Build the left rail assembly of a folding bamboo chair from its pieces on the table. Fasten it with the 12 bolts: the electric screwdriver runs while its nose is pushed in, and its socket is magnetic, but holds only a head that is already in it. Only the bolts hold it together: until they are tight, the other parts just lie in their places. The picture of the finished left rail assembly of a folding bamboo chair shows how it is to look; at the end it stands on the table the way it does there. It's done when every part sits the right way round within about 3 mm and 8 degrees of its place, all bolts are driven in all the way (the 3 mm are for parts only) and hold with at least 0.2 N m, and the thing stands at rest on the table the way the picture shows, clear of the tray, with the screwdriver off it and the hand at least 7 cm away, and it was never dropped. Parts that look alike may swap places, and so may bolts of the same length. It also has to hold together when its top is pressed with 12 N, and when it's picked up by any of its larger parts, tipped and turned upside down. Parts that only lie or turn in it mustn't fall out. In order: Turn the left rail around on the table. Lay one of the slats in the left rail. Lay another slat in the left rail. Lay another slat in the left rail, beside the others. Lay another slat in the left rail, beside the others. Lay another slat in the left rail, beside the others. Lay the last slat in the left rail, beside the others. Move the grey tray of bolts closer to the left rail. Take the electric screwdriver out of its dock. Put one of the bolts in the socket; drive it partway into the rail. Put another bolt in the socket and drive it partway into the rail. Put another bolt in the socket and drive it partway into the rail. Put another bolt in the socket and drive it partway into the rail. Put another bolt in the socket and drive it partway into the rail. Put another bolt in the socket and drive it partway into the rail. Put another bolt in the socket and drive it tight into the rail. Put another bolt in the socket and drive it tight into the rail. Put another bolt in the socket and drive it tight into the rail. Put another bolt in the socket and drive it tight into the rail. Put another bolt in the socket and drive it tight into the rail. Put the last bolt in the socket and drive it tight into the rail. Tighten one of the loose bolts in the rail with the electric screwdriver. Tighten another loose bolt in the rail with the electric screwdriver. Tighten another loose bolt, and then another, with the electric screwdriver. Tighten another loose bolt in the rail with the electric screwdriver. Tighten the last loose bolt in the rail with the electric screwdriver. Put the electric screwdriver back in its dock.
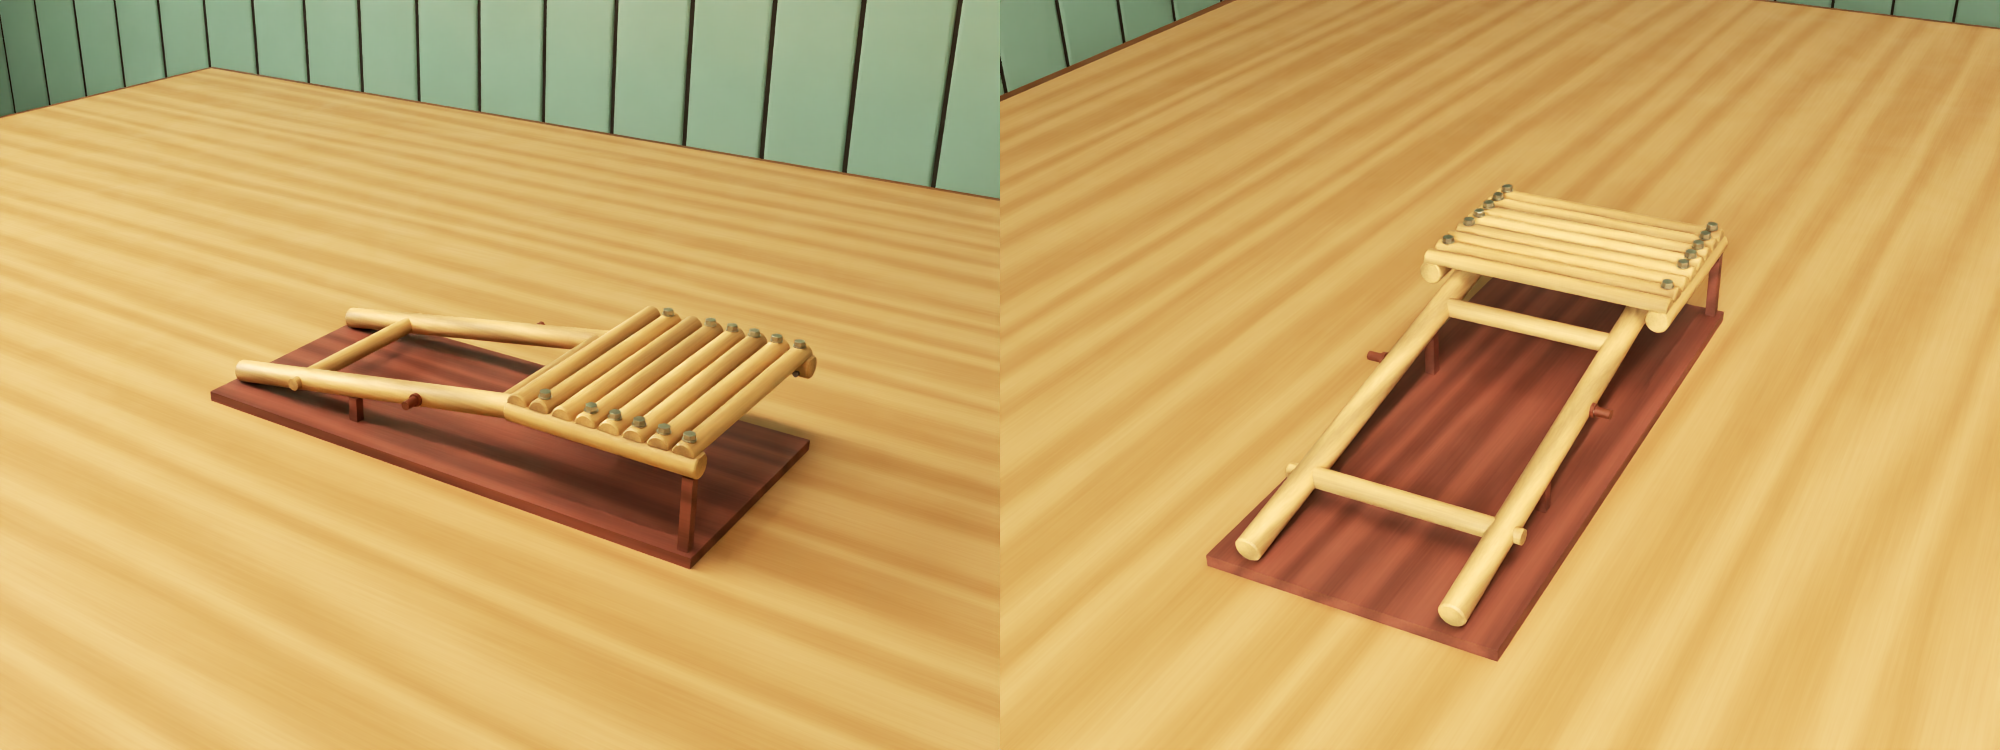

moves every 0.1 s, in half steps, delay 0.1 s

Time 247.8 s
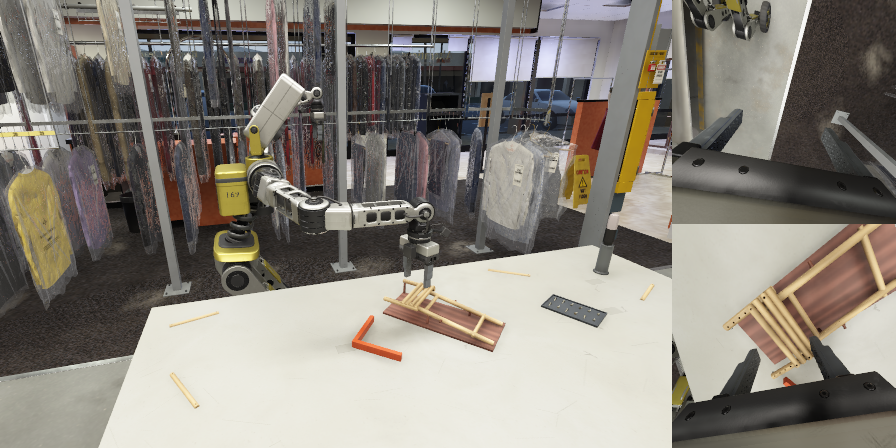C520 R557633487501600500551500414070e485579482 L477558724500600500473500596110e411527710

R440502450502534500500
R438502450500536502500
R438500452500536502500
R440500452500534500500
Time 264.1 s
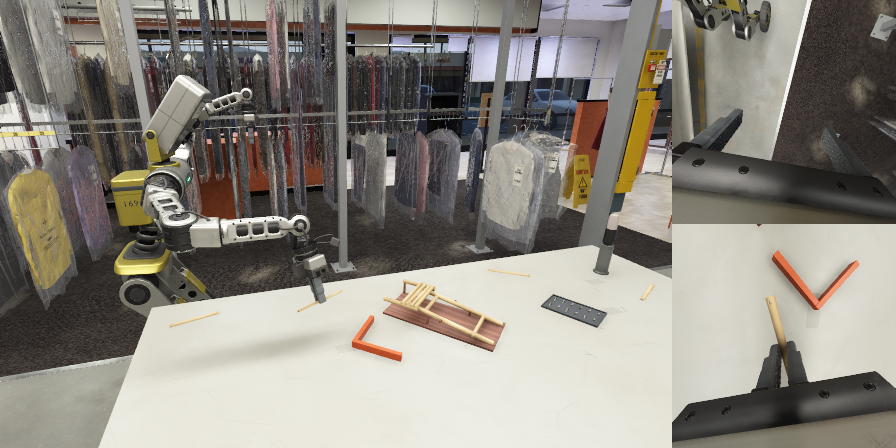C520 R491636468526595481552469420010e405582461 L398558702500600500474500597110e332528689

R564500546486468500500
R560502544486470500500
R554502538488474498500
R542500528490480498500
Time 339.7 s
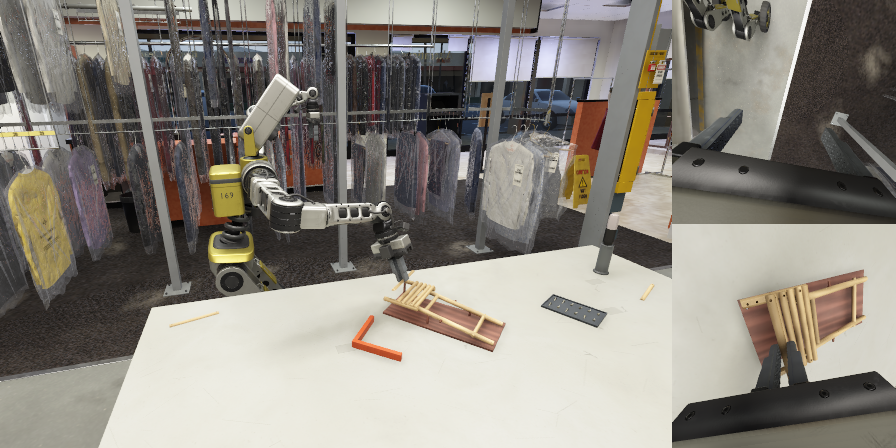C520 R551636495534591477575459448011e469576474 L472558723500600500473500596110e406528708

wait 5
R500504500
R500510500
R500518500
R502522500
R502522500
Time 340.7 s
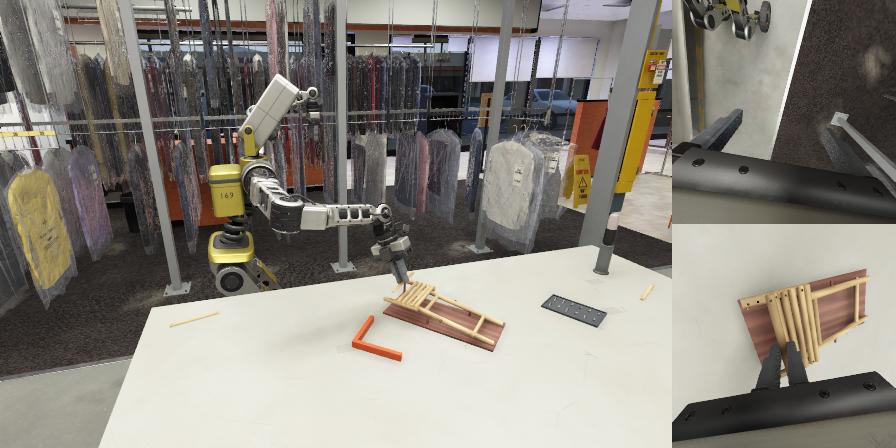C520 R551639495534591477575459448011e470576474 L472558723500600500473500596110e406528708

R500520498
R500516498
R502512500
R502508500
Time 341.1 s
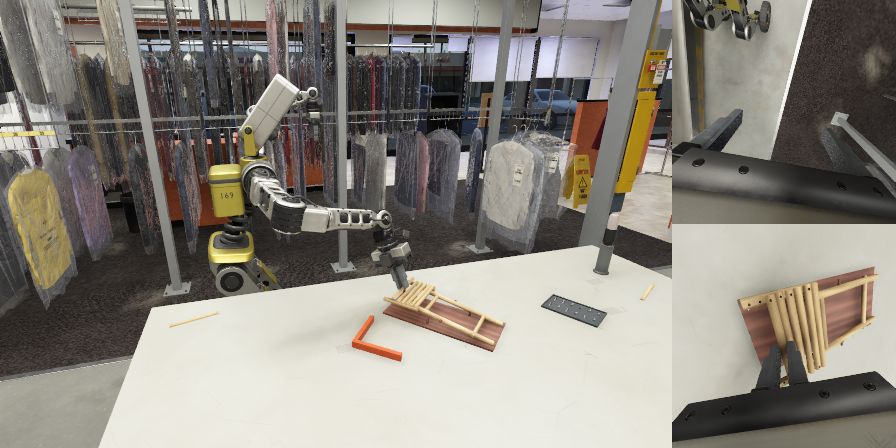C520 R551643495534591477575459448011e470577475 L472558723500600500473500596110e406528708

hold
hold
hold
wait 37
R500500500500502500514
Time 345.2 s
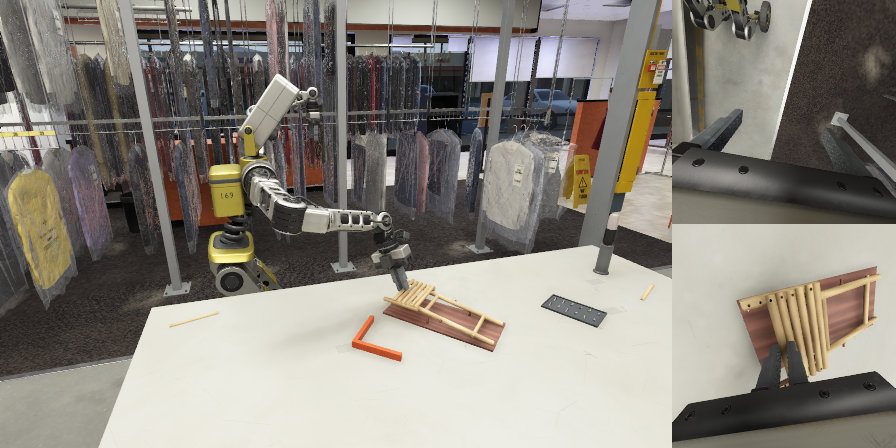C520 R551644495534591477575459448011e470577475 L472558723500600500473500596110e406528708

R500500500500502500507
hold
hold
hold
hold
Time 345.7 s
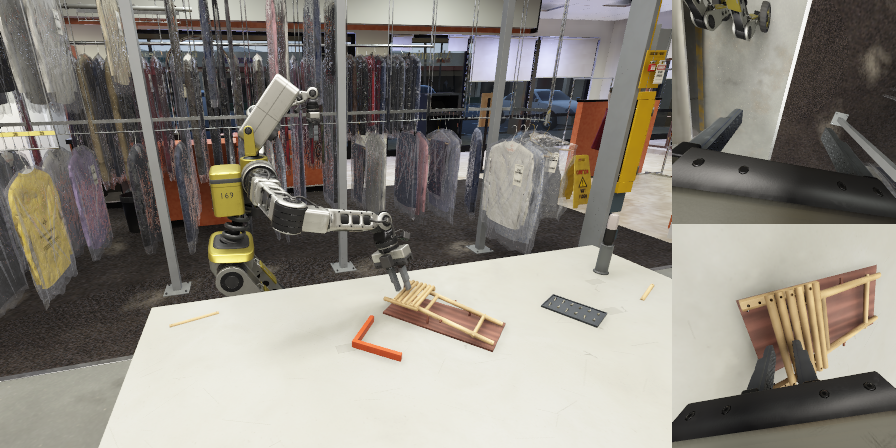C520 R551644495533591477575459447025e471577475 L472558723500600500473500596110e406528708

hold
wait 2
R500498502
R498492502
R496480502
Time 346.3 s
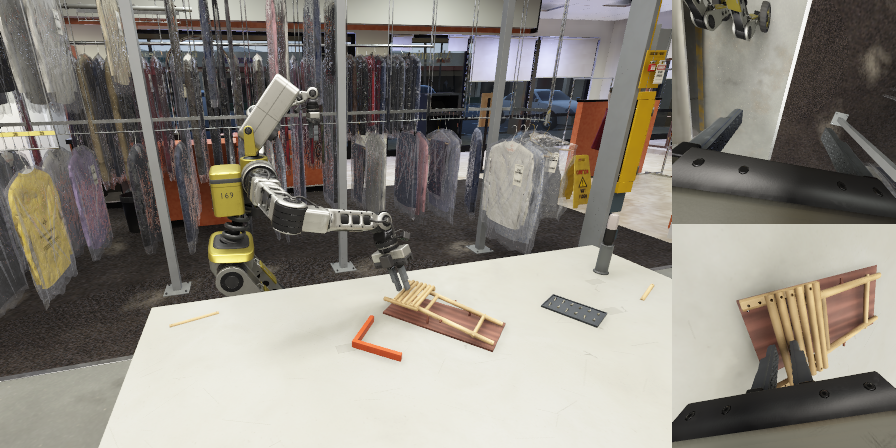C520 R551643495533591477575459447018e470577475 L472558723500600500473500596110e406528708

R496470502
R490464506504504502500
R482464514508508506540
R470472522512514510540
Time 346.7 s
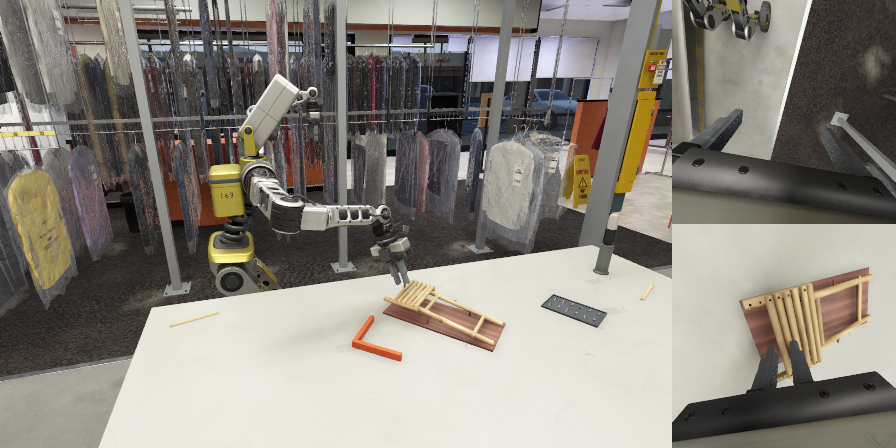C520 R549637496532592478574461445018e469576474 L472558723500600500473500596110e406528708

R460484530516520512540
R450494538518524514540
R444500544520524516540
R444506546520526518540
